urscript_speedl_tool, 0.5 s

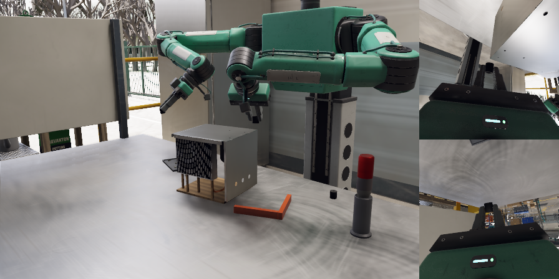R -178 214 1408, -72 68 -14, 26 7 -96, 19. L 132 205 1123, 24 76 60, -93 0 37, 18. Camera 438, -1 24 97, 100 3 0

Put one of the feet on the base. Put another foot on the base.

speedl(in_tool([-0.052, 0.057, -0.036, 0.06, -0.39, 0.21]), a=5) # right
rq_move(255) # right
speedl(in_tool([0.020, 0.036, 0.035, 0.00, -0.14, 0.00]), a=5) # left
rq_move(255) # left
